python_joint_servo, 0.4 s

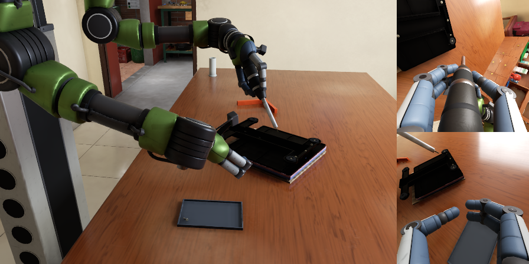R joints 4 -6 79 67 -87 19, 473 -62 123, 53 55 -64, 62 -77 -15, 10, tips 0 -14 129, 12 13 130, -12 13 131. L joints 14 -12 103 80 -65 93, 504 142 235, 43 -49 -76, 45 -61 65, 19, tips 0 21 145, 12 -16 146, -12 -14 145. Torso joints 783. Base. Camera 512 -728 511, -18 89 -42, 98 19 -2
right.servo_j([0.064, -0.099, 1.387, 1.166, -1.514, 0.329])
right.gripper.move(0.010)
right.move_thumb(0.000, -0.014, 0.129)
right.move_index(0.012, 0.013, 0.130)
right.move_middle(-0.012, 0.013, 0.131)
left.servo_j([0.249, -0.207, 1.793, 1.392, -1.141, 1.618])
left.gripper.move(0.019)
left.move_thumb(0.000, 0.021, 0.145)
left.move_index(0.012, -0.016, 0.146)
left.move_middle(-0.012, -0.014, 0.145)
torso.move(0.783)
base.move(0.000, 0.000, 0.000)

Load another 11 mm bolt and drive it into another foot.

right.servo_j([-0.057, -0.276, 1.701, 0.930, -1.291, 1.081])
left.servo_j([0.413, -0.117, 1.856, 1.057, -1.383, 1.760])
left.gripper.move(0.004)
left.move_thumb(0.000, -0.011, 0.129)
left.move_index(0.012, 0.012, 0.132)
left.move_middle(-0.012, 0.007, 0.135)
